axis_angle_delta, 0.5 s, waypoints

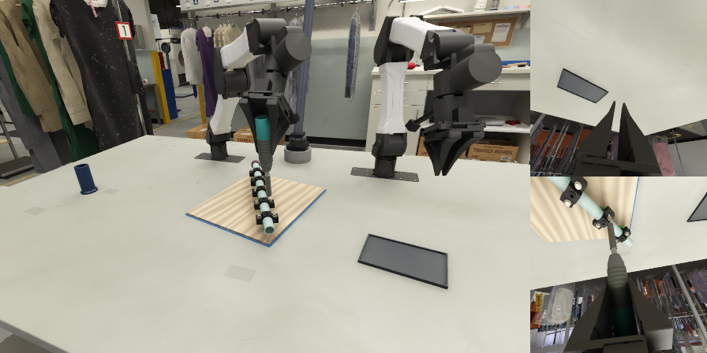R 424 46 185, 62 -3 -78, 3 100 -2, 31. L 313 402 128, 40 14 -91, -31 95 0, 12. Camera 971 268 381, -84 -35 -41, -37 93 -4

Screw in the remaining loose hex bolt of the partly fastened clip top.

right position: -0.3 0.2 -0.9; rotation: -0.64 0.75 -0.16 0.5; gripper: 2.1
left position: 0.0 0.0 0.0; rotation: -0.40 0.34 -0.85 0.1; gripper: 1.3
